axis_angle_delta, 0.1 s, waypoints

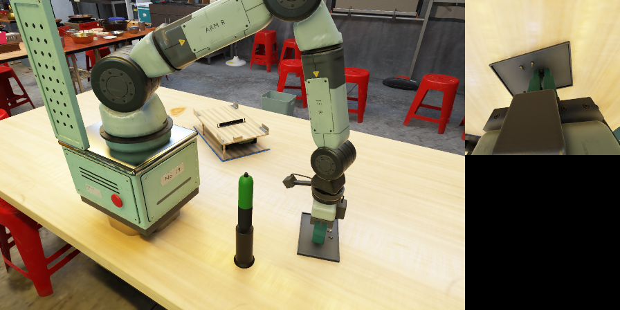R 146 -444 16, 0 0 -100, -98 -22 0, 9. Camera -430 -567 579, 72 46 -51, 54 -84 -1

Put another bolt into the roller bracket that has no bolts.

position: 0.0 -0.1 0.1; rotation: -0.44 0.10 0.89 0.2; gripper: 0.0
